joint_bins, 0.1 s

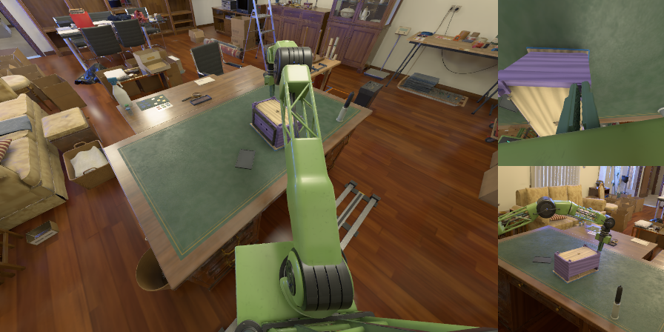R joints 3 61 47 -4 82 137, 1094 -67 165, -18 -6 -98, 65 -75 -7, 6. Torso joints 580. Base. Head -5 50. Camera 16 188 737, 64 -6 -77, -9 -100 0

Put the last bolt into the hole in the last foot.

127 129 126 126 131 129 0 128 128 128 128 128 128
